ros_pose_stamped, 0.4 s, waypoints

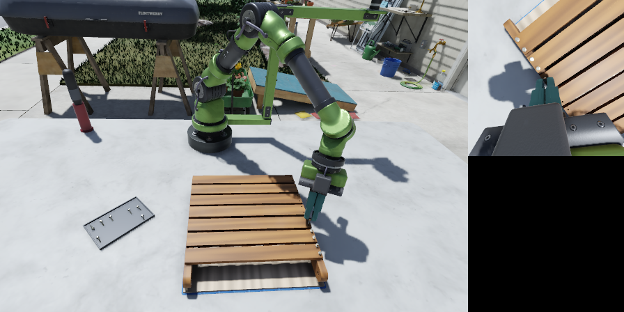R 442 247 82, 26 -12 -96, -42 -91 0, 6. Camera 838 10 551, -80 8 -60, 7 100 5
pose: {position: {x: 0.4418, y: 0.2473, z: 0.0815}, orientation: {x: 0.966, y: -0.214, z: 0.144, w: 0.033}}
gripper: {position: 0.0060}

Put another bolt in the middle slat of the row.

pose: {position: {x: 0.4434, y: 0.2480, z: 0.0769}, orientation: {x: 0.966, y: -0.214, z: 0.144, w: 0.032}}
gripper: {position: 0.0000}
